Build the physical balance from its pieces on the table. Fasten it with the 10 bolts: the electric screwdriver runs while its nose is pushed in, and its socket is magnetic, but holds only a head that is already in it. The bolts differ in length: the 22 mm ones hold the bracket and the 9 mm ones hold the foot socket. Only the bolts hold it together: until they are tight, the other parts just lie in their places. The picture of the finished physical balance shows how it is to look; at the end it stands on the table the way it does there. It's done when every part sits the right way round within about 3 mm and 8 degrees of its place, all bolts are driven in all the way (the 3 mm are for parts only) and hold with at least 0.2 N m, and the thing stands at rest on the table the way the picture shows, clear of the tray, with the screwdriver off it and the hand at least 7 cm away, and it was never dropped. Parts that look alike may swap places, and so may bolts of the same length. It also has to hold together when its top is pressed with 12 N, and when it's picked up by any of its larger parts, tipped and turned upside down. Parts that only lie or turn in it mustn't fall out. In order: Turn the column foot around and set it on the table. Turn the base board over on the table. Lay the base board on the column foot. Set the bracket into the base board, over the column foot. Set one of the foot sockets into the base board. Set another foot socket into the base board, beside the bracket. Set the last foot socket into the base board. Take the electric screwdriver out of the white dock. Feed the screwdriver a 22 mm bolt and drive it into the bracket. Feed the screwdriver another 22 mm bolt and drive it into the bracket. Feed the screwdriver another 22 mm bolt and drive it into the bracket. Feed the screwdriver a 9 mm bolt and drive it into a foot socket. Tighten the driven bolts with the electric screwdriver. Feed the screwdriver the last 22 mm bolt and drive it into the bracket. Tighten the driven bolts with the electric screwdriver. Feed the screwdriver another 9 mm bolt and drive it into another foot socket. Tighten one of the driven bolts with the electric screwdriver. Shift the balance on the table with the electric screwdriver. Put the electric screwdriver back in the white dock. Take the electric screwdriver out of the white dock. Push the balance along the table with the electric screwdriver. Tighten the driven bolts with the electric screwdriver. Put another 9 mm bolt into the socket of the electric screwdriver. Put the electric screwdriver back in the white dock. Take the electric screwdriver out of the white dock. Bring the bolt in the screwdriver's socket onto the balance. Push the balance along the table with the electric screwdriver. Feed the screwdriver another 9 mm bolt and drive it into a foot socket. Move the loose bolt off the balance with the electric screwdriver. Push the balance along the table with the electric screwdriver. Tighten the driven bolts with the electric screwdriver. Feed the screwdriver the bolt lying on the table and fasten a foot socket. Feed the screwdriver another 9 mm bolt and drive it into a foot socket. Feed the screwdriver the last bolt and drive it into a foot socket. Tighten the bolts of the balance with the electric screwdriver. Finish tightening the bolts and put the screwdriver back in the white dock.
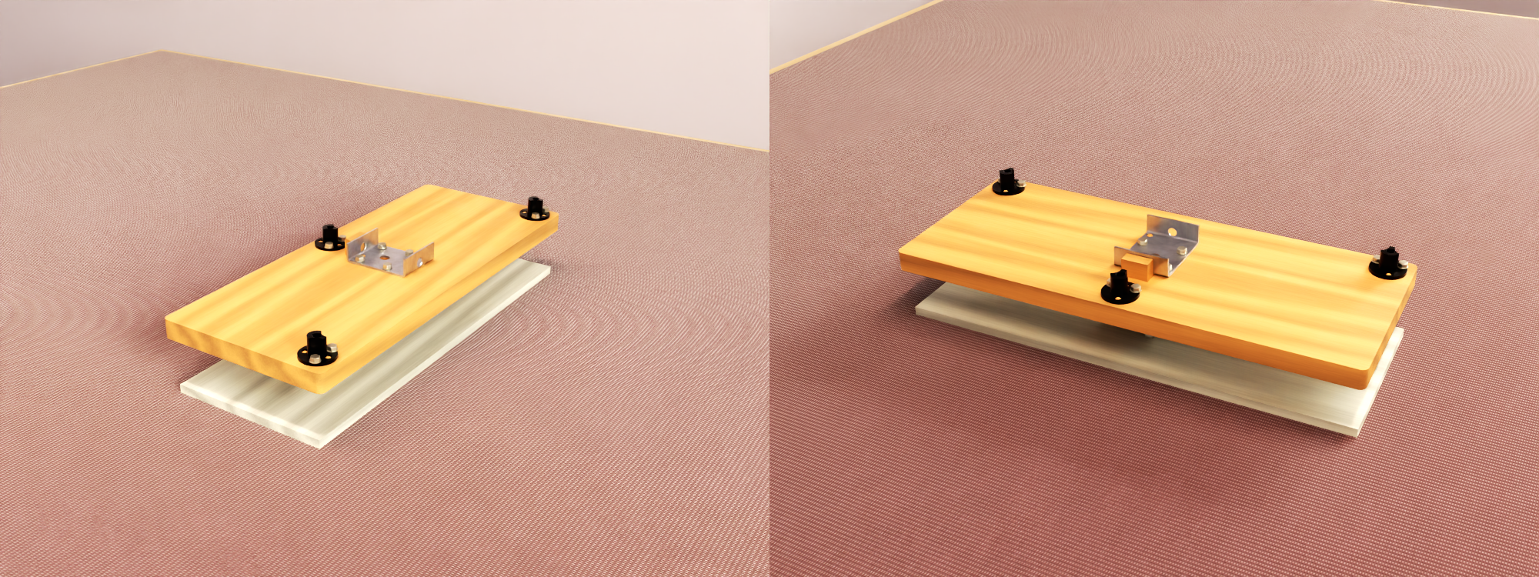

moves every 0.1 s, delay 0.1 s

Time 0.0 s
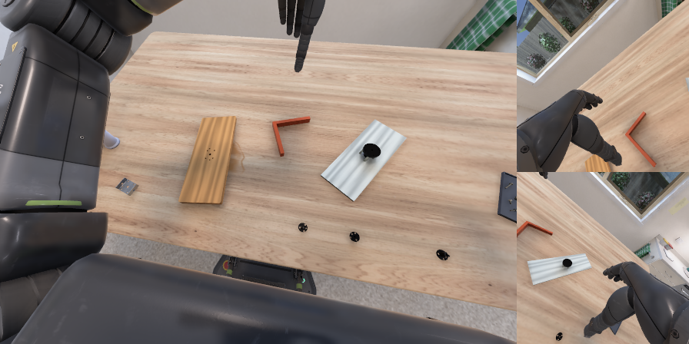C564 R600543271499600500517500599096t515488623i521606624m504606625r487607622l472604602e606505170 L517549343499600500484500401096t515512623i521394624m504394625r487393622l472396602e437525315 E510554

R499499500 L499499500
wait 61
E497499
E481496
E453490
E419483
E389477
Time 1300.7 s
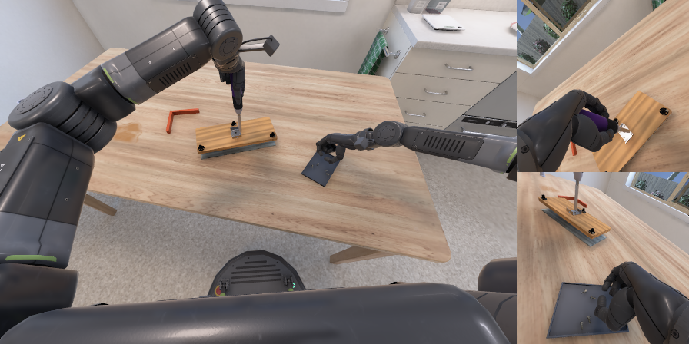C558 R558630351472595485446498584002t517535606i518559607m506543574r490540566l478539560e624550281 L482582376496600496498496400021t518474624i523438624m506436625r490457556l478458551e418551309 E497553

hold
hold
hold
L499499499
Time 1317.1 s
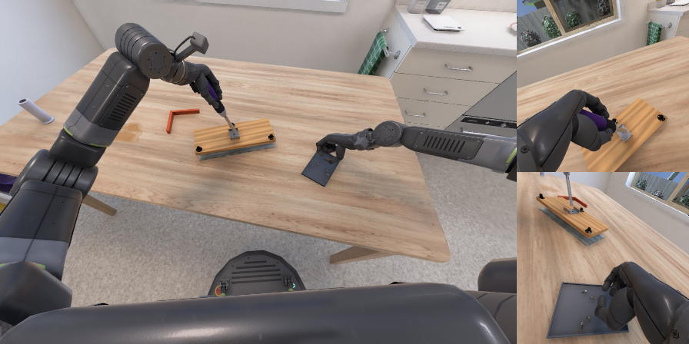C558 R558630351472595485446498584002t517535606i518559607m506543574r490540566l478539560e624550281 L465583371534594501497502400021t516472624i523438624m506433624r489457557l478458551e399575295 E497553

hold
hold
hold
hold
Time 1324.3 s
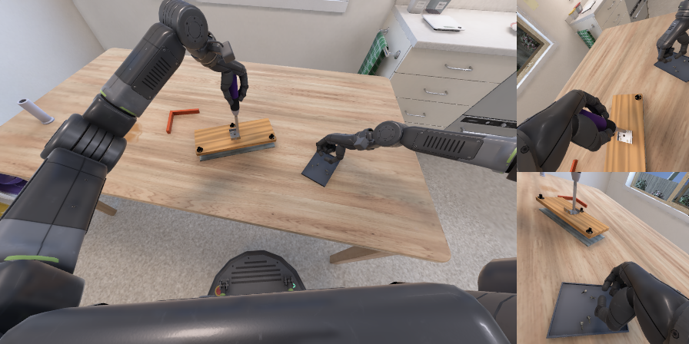C558 R558630351472595485446498584002t517535606i518559607m506543574r490540566l478539560e624550281 L480584374497600493434493425021t515472623i523438624m506433624r489457557l478458551e416564307 E497553

hold
hold
hold
L499498498
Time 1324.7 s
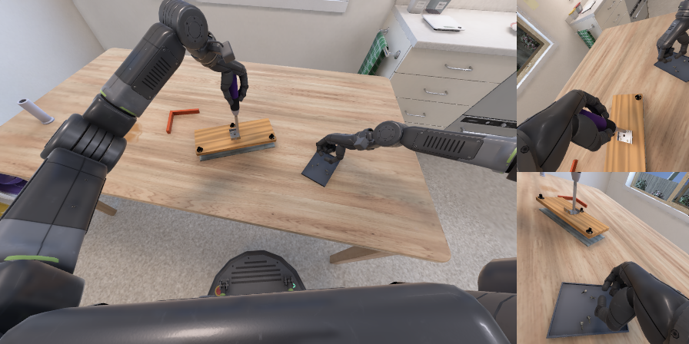C558 R558630351472595485446498584002t517535606i518559607m506543574r490540566l478539560e624550281 L480584374497600493434493425021t515472623i523438624m506433624r489457557l478458551e416564307 E497553

L500498497
L500501497
L499505498500501500500
L499505499
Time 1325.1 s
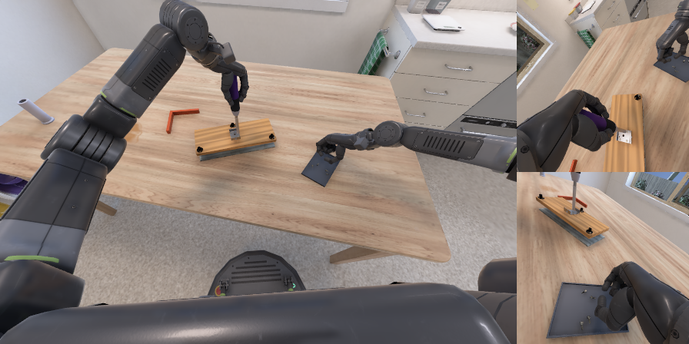C558 R558630351472595485446498584002t517535606i518559607m506543574r490540566l478539560e624550281 L480584373497600494434493425021t515472623i523438624m506433624r489457557l478458551e416565307 E497553

L499502499
hold
hold
hold
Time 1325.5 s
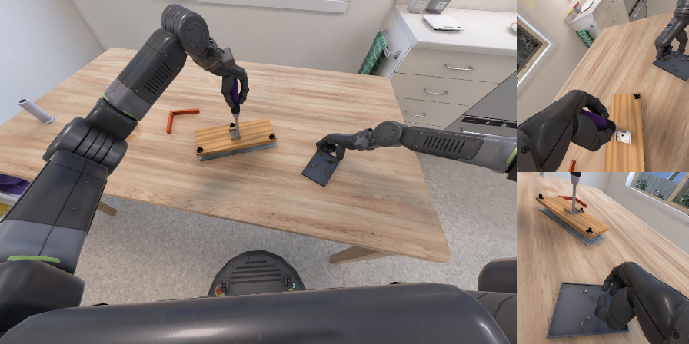C558 R558630351472595485446498584002t517535606i518559607m506543574r490540566l478539560e624550281 L480586373496600493433493426021t515472623i523438624m506433624r489457557l478458551e416566307 E497553

hold
hold
hold
hold
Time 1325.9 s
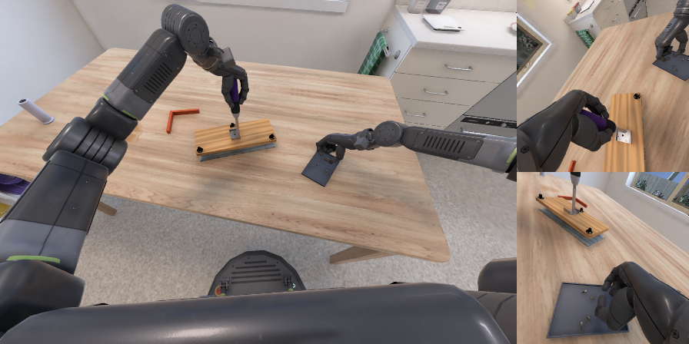C558 R558630351472595485446498584002t517535606i518559607m506543574r490540566l478539560e624550281 L480586373496600493433493426021t515472623i523438624m506433624r489457557l478458551e416566307 E497553

hold
hold
hold
hold
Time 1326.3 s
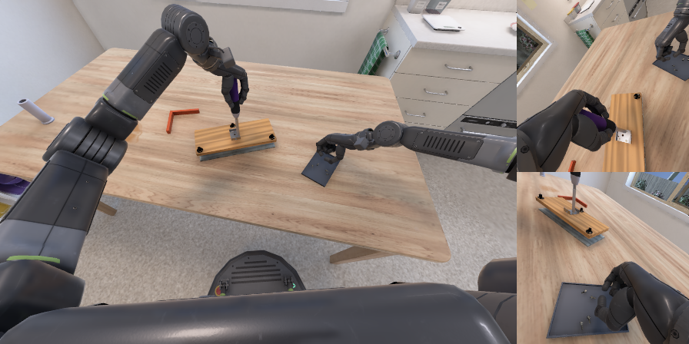C558 R558630351472595485446498584002t517535606i518559607m506543574r490540566l478539560e624550281 L480586373496600493433493426021t515472623i523438624m506433624r489457557l478458551e416566307 E497553

hold
hold
hold
Lm500513494
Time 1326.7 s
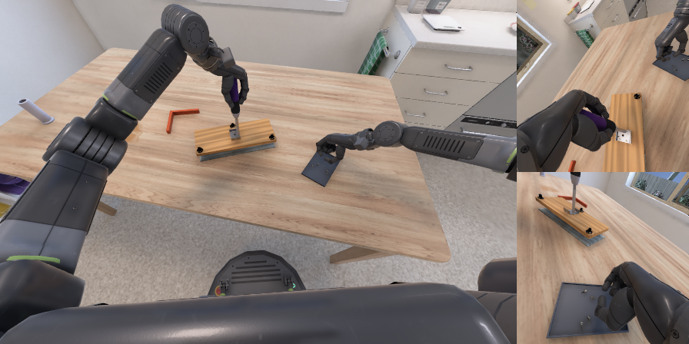C558 R558630351472595485446498584002t517535606i518559607m506543574r490540566l478539560e624550281 L480586373496600493433493426021t515472623i523438624m506433624r489457557l478458551e416566307 E497553

hold
hold
hold
L500499498t496480493
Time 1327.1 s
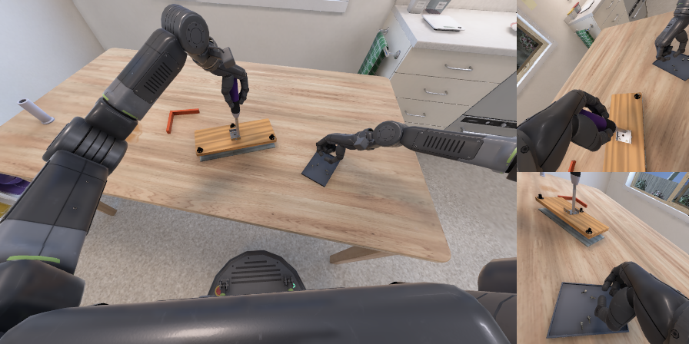C558 R558630351472595485446498584002t517535606i518559607m506543574r490540566l478539560e624550281 L480586373496600493433493426021t515472623i523438624m506433624r489457557l478458551e416566307 E497553

L500500498
L500501498e498499500
L499501499500495500500
L499500500500490500500
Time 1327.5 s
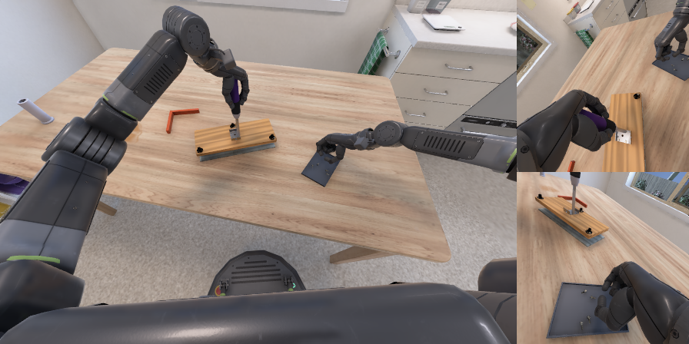C558 R558630351472595485446498584002t517535606i518559607m506543574r490540566l478539560e624550281 L480586373497600493434493426021t515472623i523438624m506433624r489457557l478458551e415566307 E497553

L499500500500485500500
L500500500500482500500
L500500500500480500500
L499500500501480500500
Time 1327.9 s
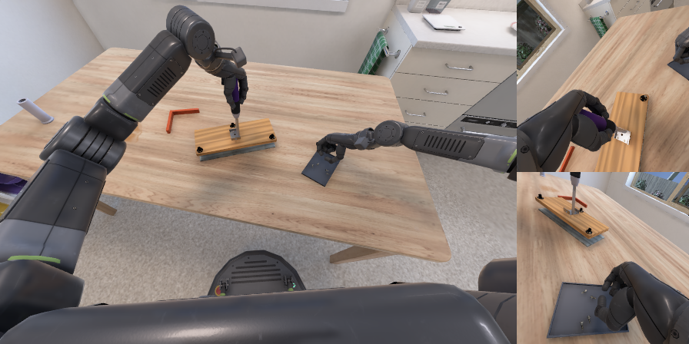C558 R558630351472595485446498584002t517535606i518559607m506543574r490540566l478539560e624550281 L481586374498600492454492411020t515472623i523439624m506433624r489457557l478458551e415565307 E497553

L499500500501480500500
L499500500500480500500
L499500500500480500500
L499500501500481500500
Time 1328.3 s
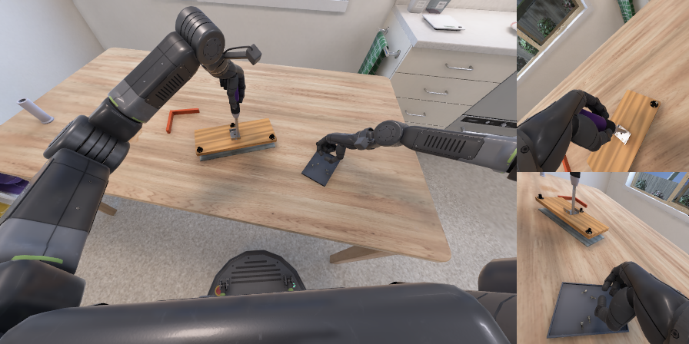C558 R558630351472595485446498584002t517535606i518559607m506543574r490540566l478539560e624550281 L480586374500600493478493403020t515472623i523439624m506433624r489456557l478458551e417565307 E497553

L499500501500481500500
L499500500500480500500
L499500500500480500500
L498500500500480500500e510496503
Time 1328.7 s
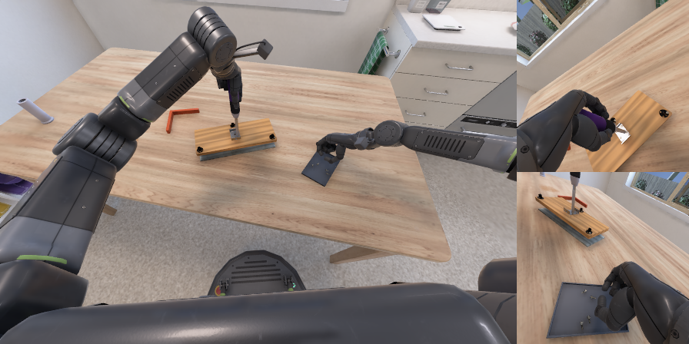C558 R558630351472595485446498584002t517535606i518559607m506543574r490540566l478539560e624550281 L480586374502600493505493400020t515472623i523439624m506433624r489456557l478458551e420565308 E497553

L498500500500480500500
L498500500500481500500t497480493i500502499e510493503
L499500500500486500500
hold
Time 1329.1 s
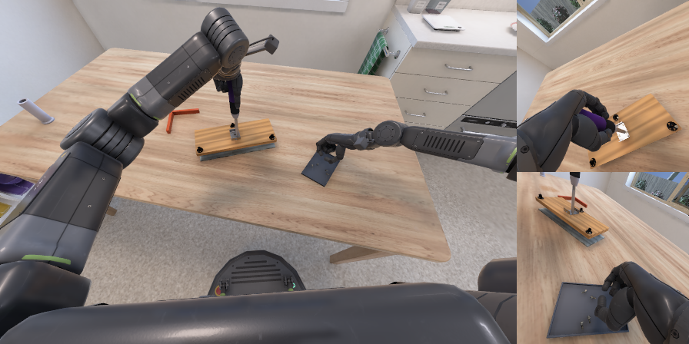C558 R558630351472595485446498584002t517535606i518559607m506543574r490540566l478539560e624550281 L480587375504600494531493405020t515472623i523439623m506433624r489456557l478458551e424563310 E497553

hold
Li500501500
hold
Lt498480493
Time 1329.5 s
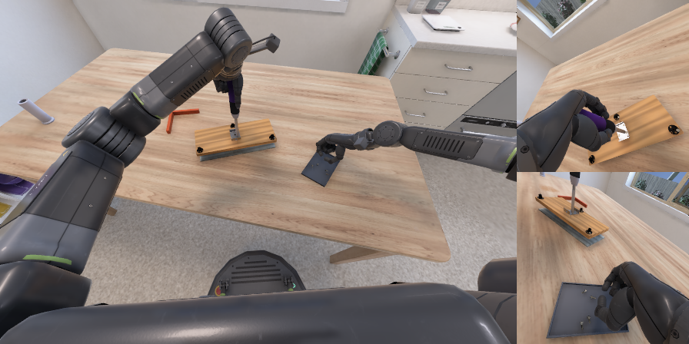C558 R558630351472595485446498584002t517535606i518559607m506543574r490540566l478539560e624550281 L480587375504600494535493406020t514472623i523439624m506433624r489456557l478458551e425563310 E497553

hold
hold
hold
hold
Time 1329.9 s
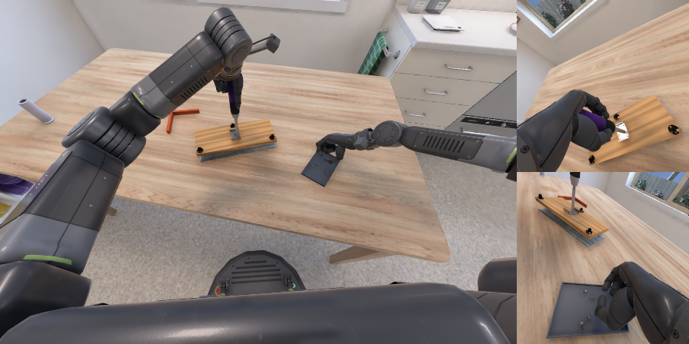C558 R558630351472595485446498584002t517535606i518559607m506543574r490540566l478539560e624550281 L480587375504600494534493406020t515472623i523439624m506433624r489456557l478458551e425563310 E497553

hold
hold
hold
hold
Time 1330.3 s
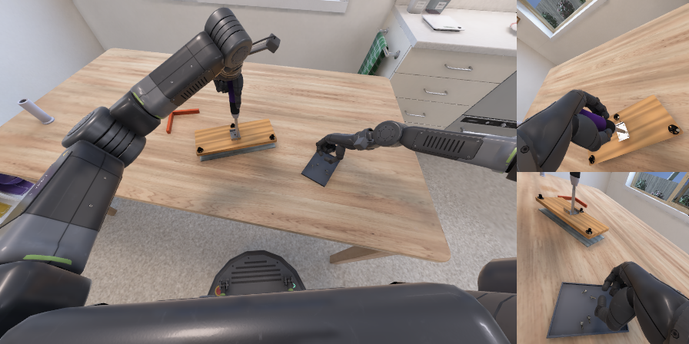C558 R558630351472595485446498584002t517535606i518559607m506543574r490540566l478539560e624550281 L480587375504600494534493406020t515472623i523439624m506433624r489456557l478458551e425563310 E497553

hold
hold
Lt499480494
hold
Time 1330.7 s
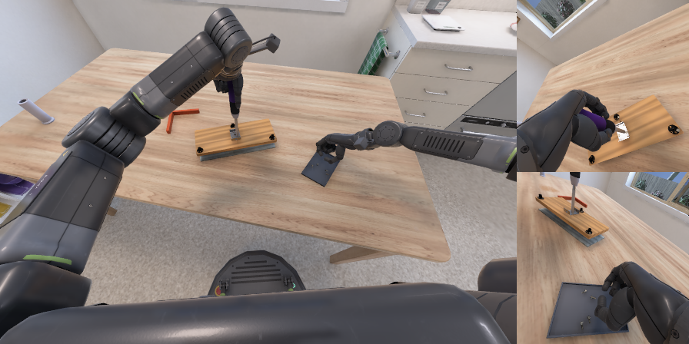C558 R558630351472595485446498584002t517535606i518559607m506543574r490540566l478539560e624550281 L480587375504600494534493406020t515471623i523439624m506433624r489456557l478458551e425563310 E497553

L499499498
L499497499t499480493
L499495499
L499494499
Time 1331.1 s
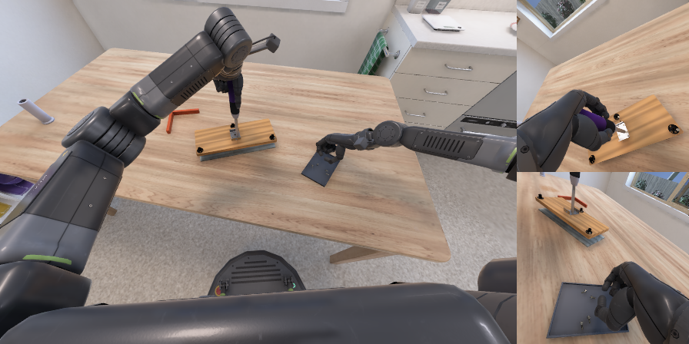C558 R558630351472595485446498584002t517535606i518559607m506543574r490540566l478539560e624550281 L480586375504600494534493406020t515471623i523439624m506433624r489456557l478458551e425563310 E497553

L500494499i499502499
hold
hold
Li500502500
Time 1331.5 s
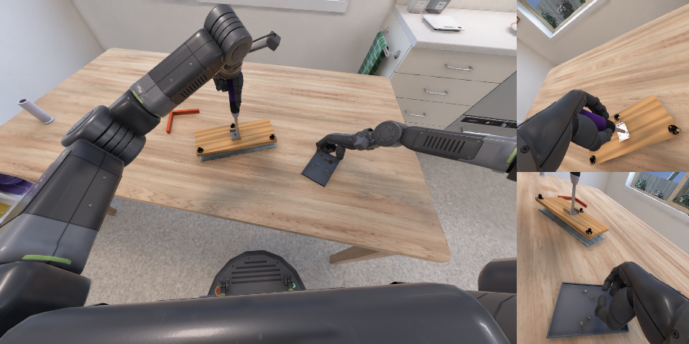C558 R558630351472595485446498584002t517535606i518559607m506543574r490540566l478539560e624550281 L480586375504600494534493406020t515471623i523439623m506433624r489456557l478458551e426562310 E497553

hold
hold
hold
hold
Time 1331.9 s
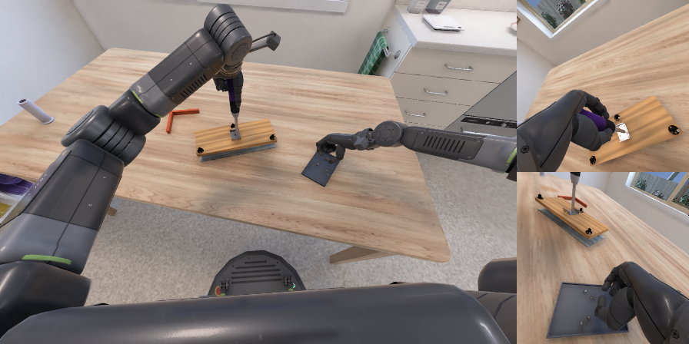C558 R558630351472595485446498584002t517535606i518559607m506543574r490540566l478539560e624550281 L480586375504600494534493406020t515471623i523439624m506433624r489456557l478458551e426562310 E497553

hold
hold
hold
hold
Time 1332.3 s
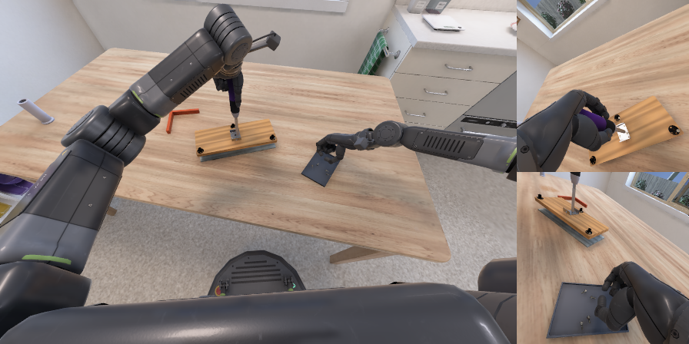C558 R558630351472595485446498584002t517535606i518559607m506543574r490540566l478539560e624550281 L480586375504600494534493406020t515471623i523439624m506433624r489456557l478458551e425562310 E497553

hold
hold
hold
hold
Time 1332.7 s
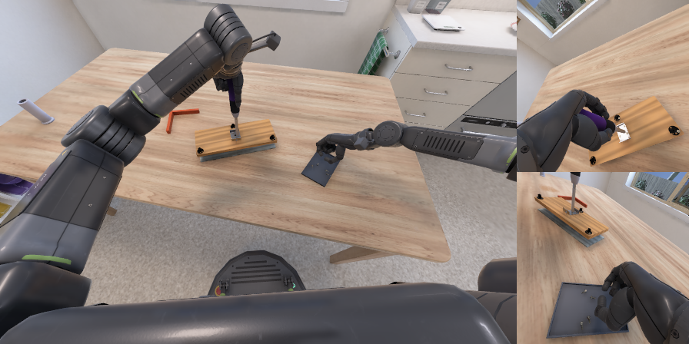C558 R558630351472595485446498584002t517535606i518559607m506543574r490540566l478539560e624550281 L480586375504600494534493406020t515471623i523439624m506433624r489456557l478458551e425562310 E497553

hold
hold
hold
Lt499480493
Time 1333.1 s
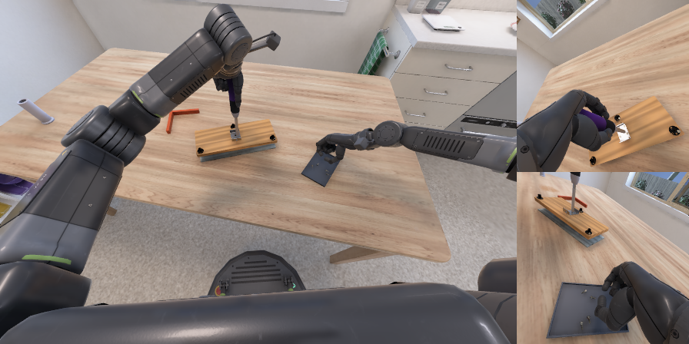C558 R558630351472595485446498584002t517535606i518559607m506543574r490540566l478539560e624550281 L480586375504600494534493406020t515471623i523439624m506433624r489456557l478458551e425562310 E497553

hold
L502498497e500495501
L504499496
L504498497
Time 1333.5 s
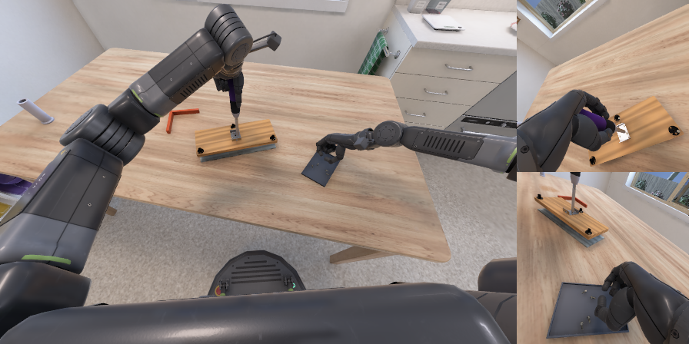C558 R558630351472595485446498584002t517535606i518559607m506543574r490540566l478539560e624550281 L481586375504600494534493406020t515471623i523439624m506433624r489456557l478458551e425562310 E497553

hold
hold
Lt500480493
hold
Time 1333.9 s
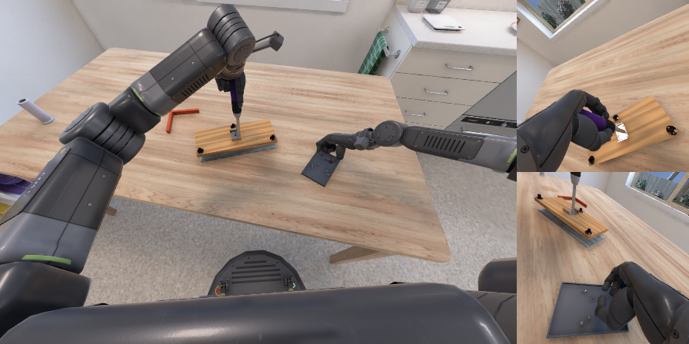C558 R558630351472595485446498584002t517535606i518559607m506543574r490540566l478539560e624550281 L482585374504600494534493406020t515471623i523439624m506433624r489456557l478458551e426561310 E497553

L499498498
hold
hold
hold
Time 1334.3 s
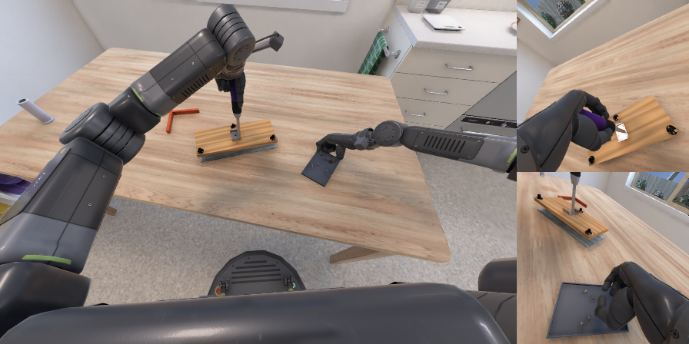C558 R558630351472595485446498584002t517535606i518559607m506543574r490540566l478539560e624550281 L482585374504600494534493406020t516471623i523439624m506433624r489456557l478458551e426561310 E497553

hold
hold
L499498499
hold
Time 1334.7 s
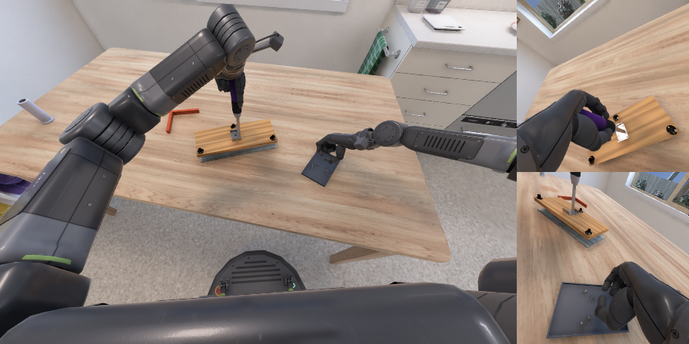C558 R558630351472595485446498584002t517535606i518559607m506543574r490540566l478539560e624550281 L482586374504600494534493406020t516471623i523439624m506433624r489456557l478458551e426561310 E497553

hold
hold
hold
hold
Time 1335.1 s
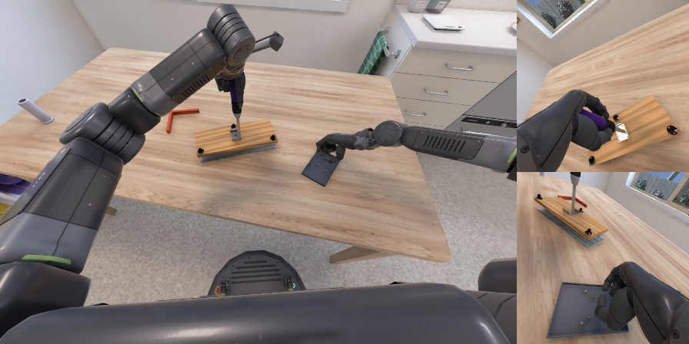C558 R558630351472595485446498584002t517535606i518559607m506543574r490540566l478539560e624550281 L482586374504600494534493406020t516471623i523439624m506433624r489456557l478458551e426561310 E497553

hold
L500498498
L500497496
L500497496
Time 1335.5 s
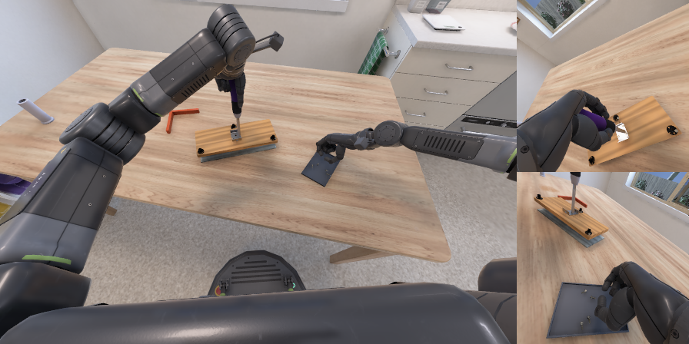C558 R558630351472595485446498584002t517535606i518559607m506543574r490540566l478539560e624550281 L482585374504600494534493406020t516471623i523439624m506433624r489456557l478458551e426561310 E497553

L500498497
hold
hold
hold
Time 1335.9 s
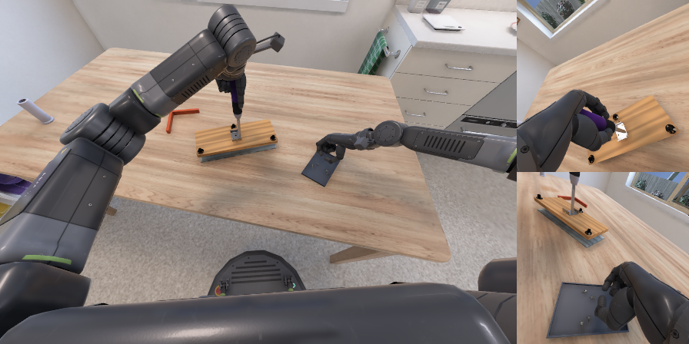C558 R558630351472595485446498584002t517535606i518559607m506543574r490540566l478539560e624550281 L482586373504600494534493406020t516471623i523439624m506433624r489456557l478458551e426561310 E497553

hold
hold
hold
hold
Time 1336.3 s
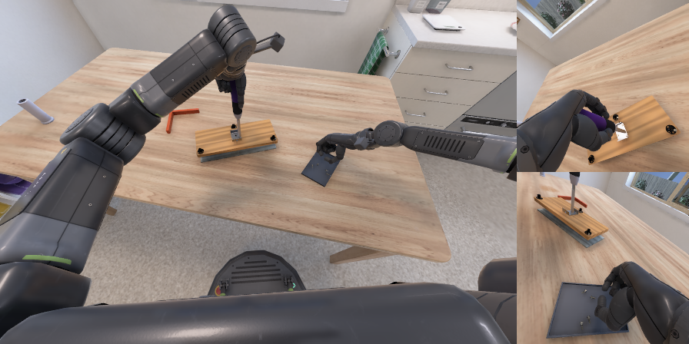C558 R558630351472595485446498584002t517535606i518559607m506543574r490540566l478539560e624550281 L482586373504600494534493406020t516471623i523439624m506433624r489456557l478458551e426561310 E497553

hold
hold
hold
hold
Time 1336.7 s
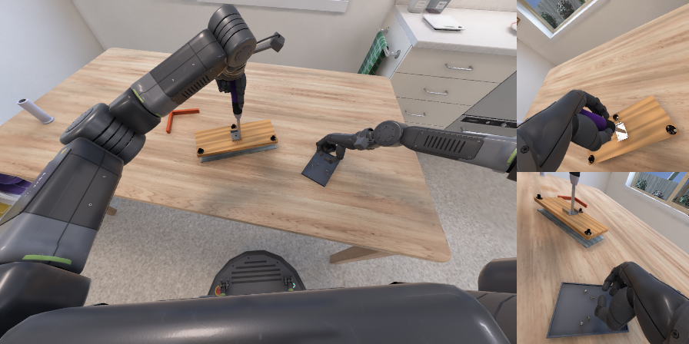C558 R558630351472595485446498584002t517535606i518559607m506543574r490540566l478539560e624550281 L482586373504600494534493406020t516471623i523439624m506433624r489456557l478458551e426561310 E497553

hold
hold
hold
hold
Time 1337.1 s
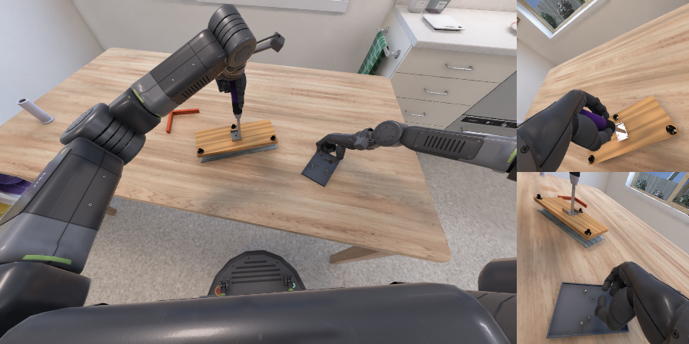C558 R558630351472595485446498584002t517535606i518559607m506543574r490540566l478539560e624550281 L482586373504600494534493406020t516471623i523439624m506433624r489456557l478458551e426561310 E497553

hold
Le500496500
L499499498
L499500498
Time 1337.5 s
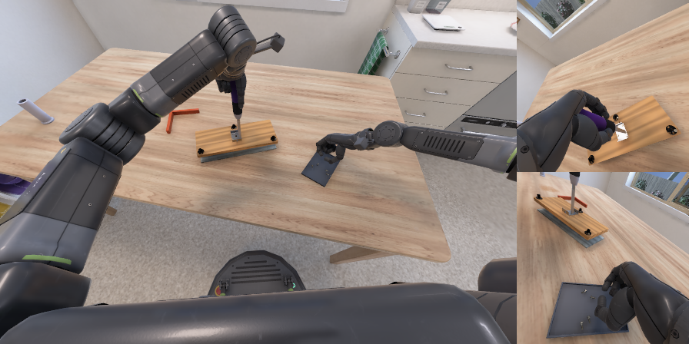C558 R558630351472595485446498584002t517535606i518559607m506543574r490540566l478539560e624550281 L482586373504600494534493406020t516471623i523439624m506433624r489456557l478458551e426561310 E497553

L499502498
L499501499500503500500
L499500499500509500500
L500500498500514500500
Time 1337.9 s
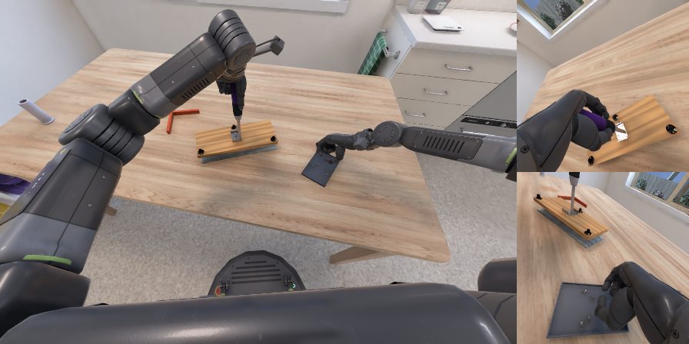C558 R558630351472595485446498584002t517535606i518559607m506543574r490540566l478539560e624550281 L483587373504600494532493405020t516471623i523439624m506433624r489456557l478458551e425561310 E497553

L500500497500518500500
L500500497501520500500
L500500497501520500500
L500499497500520500500m499513495
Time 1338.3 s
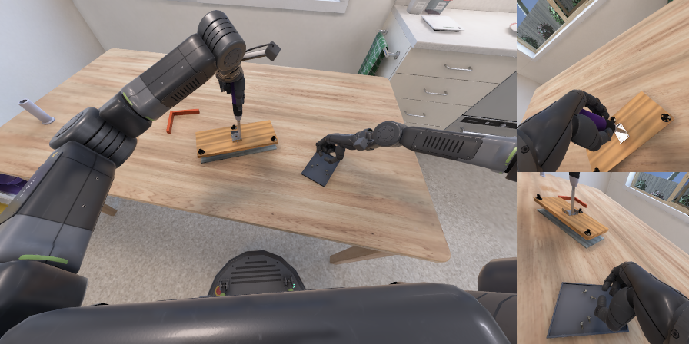C558 R558630351472595485446498584002t517535606i518559607m506543574r490540566l478539560e624550281 L483587373501600494504494400020t516471623i523439624m506433624r489457557l478458551e420563309 E497553

L499500497500520499500
L498500498500520499500
L499500497500520499500m500513495
L499500498500519500500e492500498
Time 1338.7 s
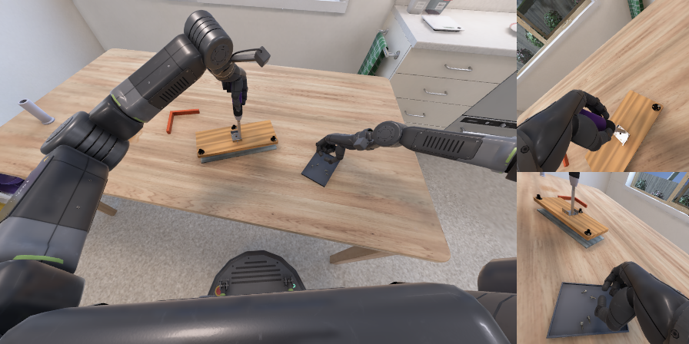C558 R558630351472595485446498584002t517535606i518559607m506543574r490540566l478539560e624550281 L483587372500600493475493403020t516471623i523439624m506433624r489457556l478458551e416564308 E497553

L499500498500519500500
L498499498500520500500
L498499497500520499500t499480494i499503499
L498500497500520499500
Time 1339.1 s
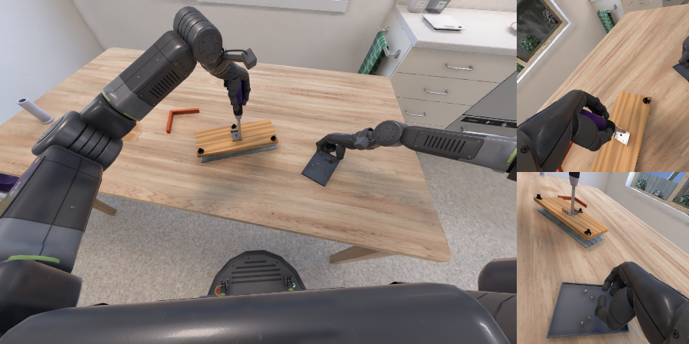C558 R558630351472595485446498584002t517535606i518559607m506543574r490540566l478539560e624550281 L483586371498600493450493414020t516471623i523439624m506433624r489457557l478458551e414563307 E497553

L498500497500520500500
L498500498500515500500t498480493
hold
hold
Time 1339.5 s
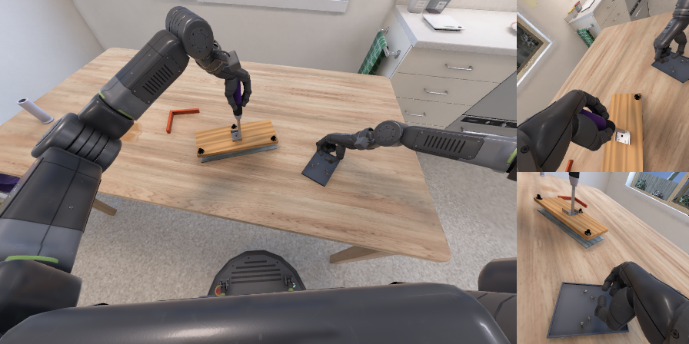C558 R558630351472595485446498584002t517535606i518559607m506543574r490540566l478539560e624550281 L482586371497600493434493425019t516471623i523439624m506433624r489457556l478458551e414563307 E497553

L499500499500500500500
hold
Li500502499
hold
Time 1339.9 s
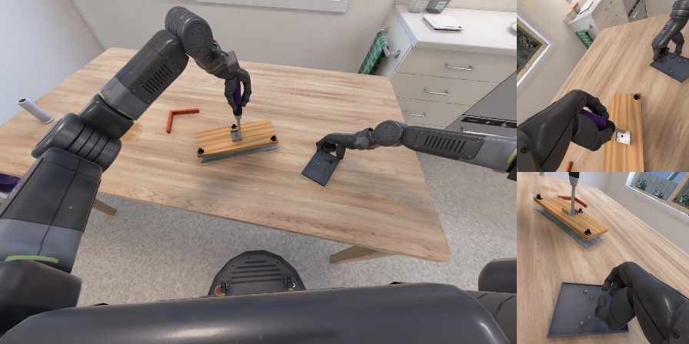C558 R558630351472595485446498584002t517535606i518559607m506543574r490540566l478539560e624550281 L482586371497600493433493426019t516471623i523439624m506433624r489457556l478458551e414564307 E497553

hold
hold
hold
hold
